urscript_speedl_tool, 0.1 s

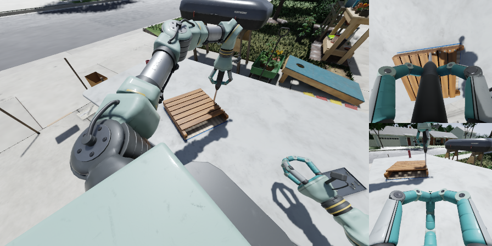R 392 462 198, -34 14 93, 84 50 23, 0, tips 0 -8 133, 6 4 133, -6 3 132. L 194 395 622, 1 100 1, 76 0 -65, 28, tips 0 22 132, 19 -13 132, -19 -11 132. Base. Head 50 50. Camera 1347, 0 77 64, 100 0 0

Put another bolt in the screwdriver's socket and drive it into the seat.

speedl(in_tool([-0.079, 0.026, 0.002, 0.00, 0.00, 0.00]), a=5) # right
rq_move(255) # right
set_thumb([0.000, 0.000, 0.000]) # right
set_index([0.000, 0.000, 0.000]) # right
set_middle([0.000, 0.000, 0.000]) # right
speedl(in_tool([0.005, -0.006, -0.047, 0.00, 0.00, 0.00]), a=5) # left
rq_move(208) # left
set_thumb([0.000, 0.027, 0.011]) # left
set_index([0.041, -0.034, 0.026]) # left
set_middle([-0.040, -0.024, 0.021]) # left
set_base([0.000, 0.000, 0.00])
set_head([0.00, 0.00])
